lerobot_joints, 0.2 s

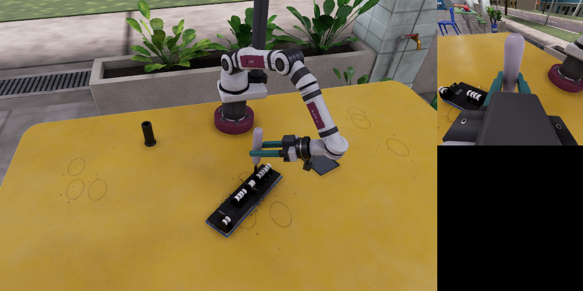R joints -22 61 72 -92 140 98, 348 -8 162, -48 -81 -33, -86 51 -1, 29. Camera 1053 -237 860, -73 11 -68, 18 98 -2
{"j1.pos": -22.4, "j2.pos": 60.8, "j3.pos": 72.1, "j4.pos": -92.0, "j5.pos": 140.3, "j6.pos": 97.9, "grip.pos": 37}

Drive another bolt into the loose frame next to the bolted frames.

{"j1.pos": -22.4, "j2.pos": 60.9, "j3.pos": 72.1, "j4.pos": -91.9, "j5.pos": 140.1, "j6.pos": 98.2, "grip.pos": 0}
